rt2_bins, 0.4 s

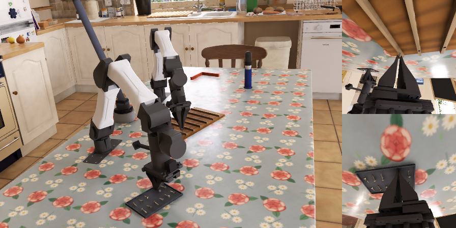R 365 -498 775, 5 -2 -100, 41 91 0, 2. L 323 -108 798, 27 -42 -87, 83 55 0, 6. Camera 767 -1321 1389, -34 86 -38, 94 34 -7

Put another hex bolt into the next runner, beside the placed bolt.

0 128 128 128 128 128 128 255 128 128 127 128 128 128 183
